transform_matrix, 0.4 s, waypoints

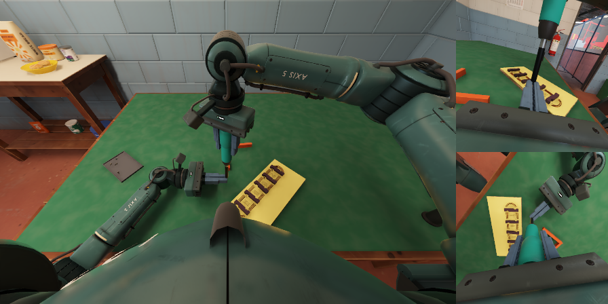R 385 3 229, 0 0 -100, 50 87 0, 35. L 384 13 77, 0 -100 -3, -100 0 0, 2. Base. Head 0 48. Camera 108 0 516, 67 0 -74, 0 -100 0
right matrix: -0.867 0.497 0.002 0.385 0.497 0.867 0.004 0.003 0.000 0.005 -1.000 0.229; gripper: 0.035
left matrix: 0.001 -1.000 0.004 0.384 -0.032 -0.004 -0.999 0.013 0.999 0.001 -0.032 0.077; gripper: 0.002
base: 0.000 0.000 0.000
head: -0.001 0.836

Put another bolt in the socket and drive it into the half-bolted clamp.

right matrix: -0.868 0.497 0.003 0.385 0.497 0.868 0.005 0.003 0.000 0.006 -1.000 0.226; gripper: 0.001
left matrix: -0.007 -1.000 0.005 0.383 -0.023 -0.005 -1.000 0.013 1.000 -0.007 -0.023 0.077; gripper: 0.010
head: -0.004 0.835
